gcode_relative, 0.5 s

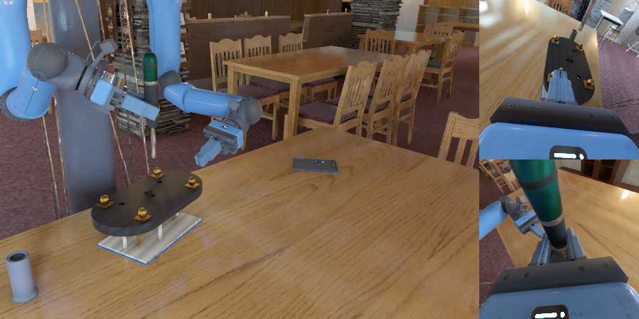R 454 -21 309, 38 80 -46, 91 -42 0, 30. L 432 117 158, 31 -88 -36, -92 -37 12, 2. Base. Camera 1291 -403 573, -74 55 -38, 58 81 3

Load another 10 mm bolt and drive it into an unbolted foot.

T1 G91 G1 X0.5 Y0.3 Z0.1 A0.0 B0.0 C0.0 S0.0
T2 G91 G1 X11.8 Y-91.7 Z10.4 A-7.3 B-9.5 C-5.1 S0.1
